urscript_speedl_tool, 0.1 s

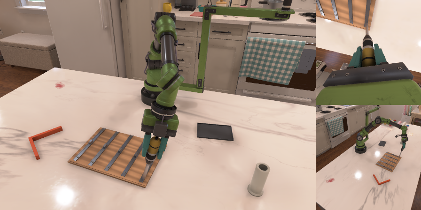R -21 477 487, -23 95 -20, 97 23 -1, 35. Camera 632, 0 54 84, 100 1 0

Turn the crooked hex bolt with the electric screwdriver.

speedl(in_tool([-0.007, 0.000, -0.010, 0.00, 0.00, 0.00]), a=5)
rq_move(255)
